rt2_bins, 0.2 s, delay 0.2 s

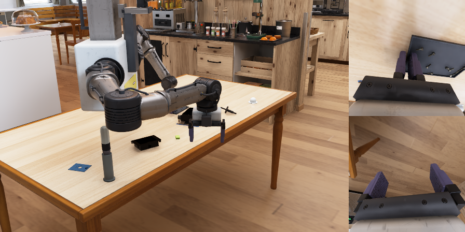R 431 -329 228, 0 0 -100, 100 0 0, 94. L 179 544 16, 0 0 -100, 42 91 0, 10. Base. Camera 475 -1494 733, -12 93 -34, 99 12 -3

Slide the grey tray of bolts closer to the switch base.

0 128 128 128 128 128 128 0 128 128 128 128 128 128 233 128 128 128
